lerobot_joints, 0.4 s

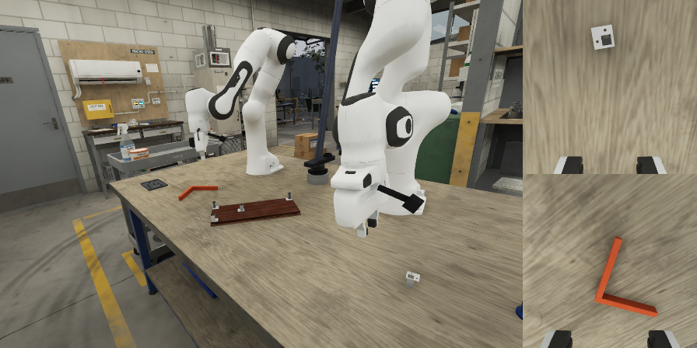R joints 135 30 -121 164 40 40 11, 400 -330 930, 0 0 -100, 56 83 0, 55. L joints -32 -1 18 160 -22 20 -79, 428 445 872, 0 13 -99, 100 6 1, 39. Camera 923 667 1168, -62 -72 -30, -74 67 -7
{"right_j1.pos": 134.5, "right_j2.pos": 29.7, "right_j3.pos": -121.1, "right_j4.pos": 163.6, "right_j5.pos": 40.4, "right_j6.pos": 40.3, "right_j7.pos": 10.7, "right_grip.pos": 69, "left_j1.pos": -31.8, "left_j2.pos": -0.5, "left_j3.pos": 18.4, "left_j4.pos": 160.2, "left_j5.pos": -22.0, "left_j6.pos": 20.3, "left_j7.pos": -79.4, "left_grip.pos": 49}

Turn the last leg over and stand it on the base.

{"right_j1.pos": 134.6, "right_j2.pos": 29.8, "right_j3.pos": -121.1, "right_j4.pos": 163.7, "right_j5.pos": 40.4, "right_j6.pos": 40.2, "right_j7.pos": 10.6, "right_grip.pos": 69, "left_j1.pos": -36.1, "left_j2.pos": 6.0, "left_j3.pos": 10.3, "left_j4.pos": 155.6, "left_j5.pos": -41.2, "left_j6.pos": 20.1, "left_j7.pos": -65.9, "left_grip.pos": 49}
